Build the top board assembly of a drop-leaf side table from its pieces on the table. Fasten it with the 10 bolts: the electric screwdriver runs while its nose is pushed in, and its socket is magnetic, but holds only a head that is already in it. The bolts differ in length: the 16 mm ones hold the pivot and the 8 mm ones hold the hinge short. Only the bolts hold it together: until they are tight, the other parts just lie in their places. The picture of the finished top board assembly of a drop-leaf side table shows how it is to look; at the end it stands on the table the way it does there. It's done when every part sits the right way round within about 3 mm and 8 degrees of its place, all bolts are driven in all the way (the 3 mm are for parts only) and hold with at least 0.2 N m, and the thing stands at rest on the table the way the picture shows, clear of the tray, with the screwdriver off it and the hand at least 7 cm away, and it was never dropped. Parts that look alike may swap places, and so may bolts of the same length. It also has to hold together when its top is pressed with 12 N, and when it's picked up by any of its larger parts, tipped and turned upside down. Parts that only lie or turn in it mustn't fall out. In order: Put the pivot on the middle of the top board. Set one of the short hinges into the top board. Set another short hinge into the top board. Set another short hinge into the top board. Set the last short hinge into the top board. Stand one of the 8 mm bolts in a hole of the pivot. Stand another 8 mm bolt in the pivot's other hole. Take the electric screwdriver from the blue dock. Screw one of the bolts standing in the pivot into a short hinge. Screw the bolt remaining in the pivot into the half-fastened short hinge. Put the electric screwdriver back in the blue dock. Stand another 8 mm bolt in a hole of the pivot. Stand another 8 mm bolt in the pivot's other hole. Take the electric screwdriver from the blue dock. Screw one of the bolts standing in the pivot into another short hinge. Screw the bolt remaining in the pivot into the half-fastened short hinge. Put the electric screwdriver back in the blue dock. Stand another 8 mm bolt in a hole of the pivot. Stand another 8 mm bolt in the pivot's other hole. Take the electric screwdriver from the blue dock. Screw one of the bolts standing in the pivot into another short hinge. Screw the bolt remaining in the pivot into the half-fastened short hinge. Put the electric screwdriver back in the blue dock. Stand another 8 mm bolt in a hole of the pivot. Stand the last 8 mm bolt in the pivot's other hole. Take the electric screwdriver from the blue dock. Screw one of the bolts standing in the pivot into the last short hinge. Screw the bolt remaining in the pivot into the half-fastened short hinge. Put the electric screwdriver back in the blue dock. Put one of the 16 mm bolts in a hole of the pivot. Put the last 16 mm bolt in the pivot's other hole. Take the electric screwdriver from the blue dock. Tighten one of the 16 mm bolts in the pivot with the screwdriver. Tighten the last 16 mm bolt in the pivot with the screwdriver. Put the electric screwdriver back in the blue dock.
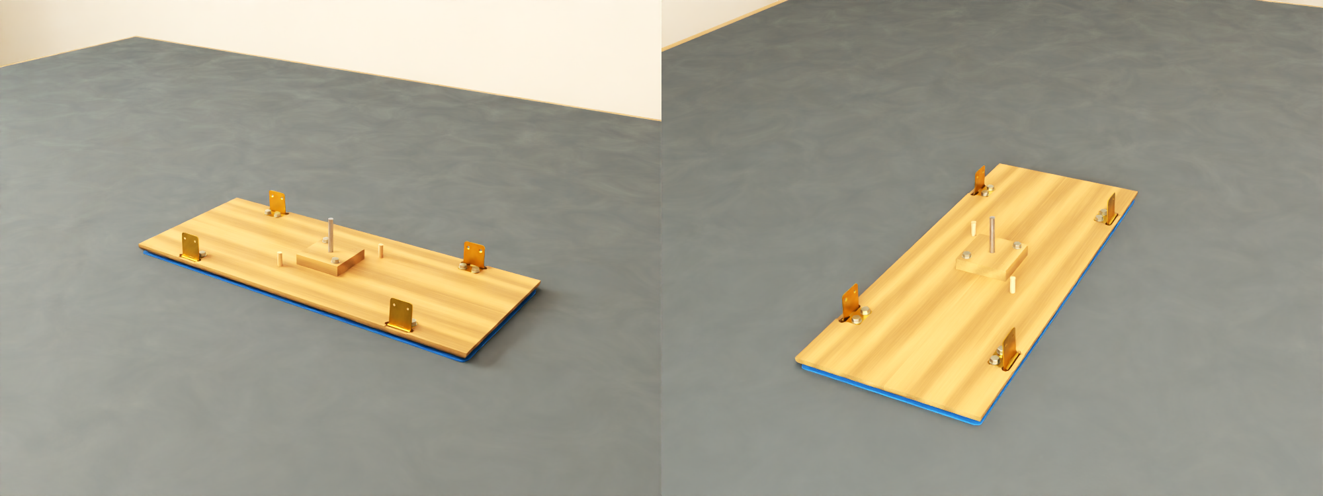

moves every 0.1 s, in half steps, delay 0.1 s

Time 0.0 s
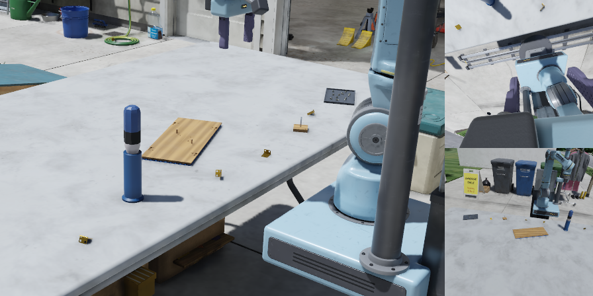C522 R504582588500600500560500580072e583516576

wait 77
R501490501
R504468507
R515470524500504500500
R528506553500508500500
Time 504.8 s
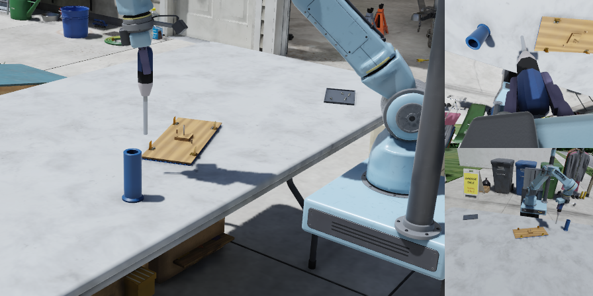C522 R462607625517599501494500600033e533545618

R492464419500478500500
R494468412500478500500
R495474411500480500500
R497490418500482500500
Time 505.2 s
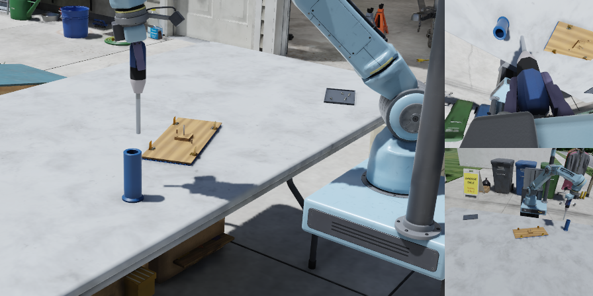C522 R460600606517599504478500597033e533545609

R499512435500486500500
R500544465500492500500
R500570489500496500500
R500578503
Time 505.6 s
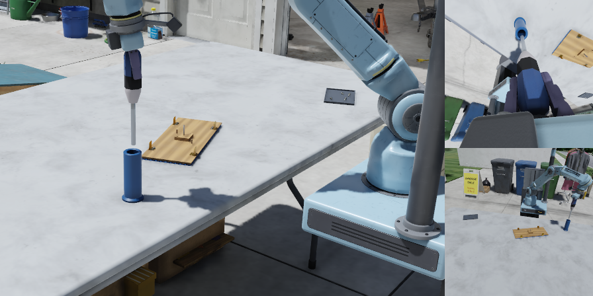C522 R460602592516598506467500595033e532546603

R498570504
R499560501
R497552500
R500540500
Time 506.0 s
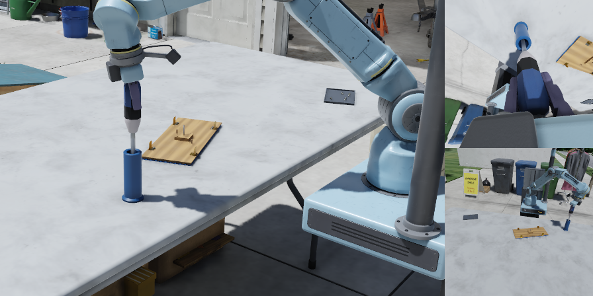C522 R460620593516598506467500594033e528550604

R503528500
R503514500
hold
hold
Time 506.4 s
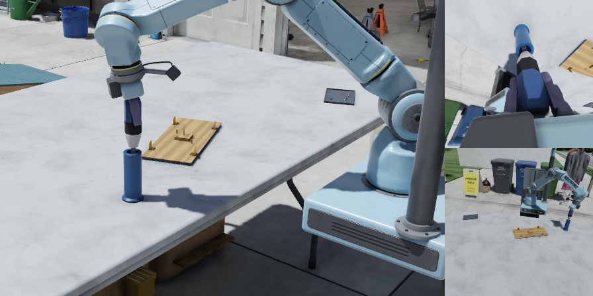C522 R460626593516598506467500594033e528550604

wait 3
R500500500
R499506501
R497510500
R497512500
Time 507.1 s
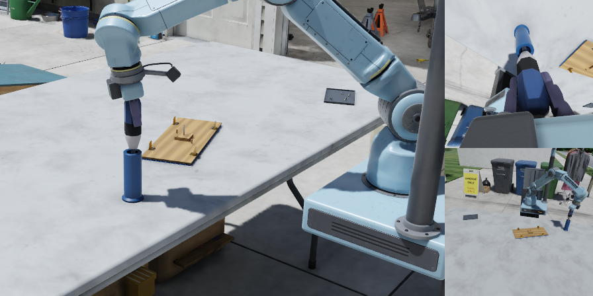C522 R460626593516599506467500594033e528551604

R499512499
R500512500
R499510501
R499510501
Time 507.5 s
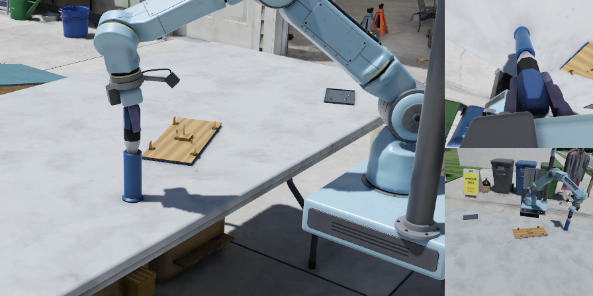C522 R459630593516598506467500594033e526552604

R499512499
R497512500
R500498500500500500500
hold
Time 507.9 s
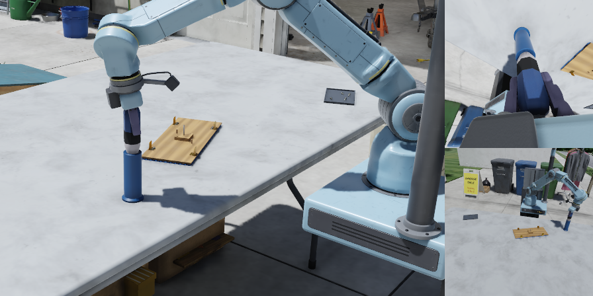C522 R459630593517598506467500594033e526553604

hold
hold
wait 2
R500498500500500500517
R500500500
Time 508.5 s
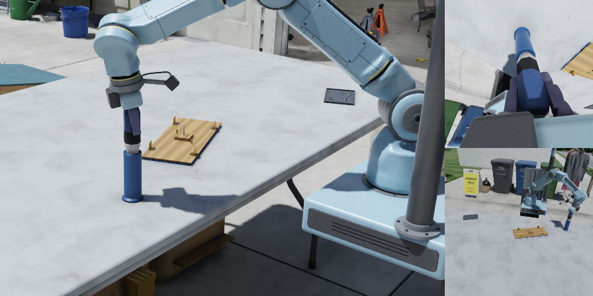C522 R459630593517598506467500594033e526552604

hold
hold
hold
hold
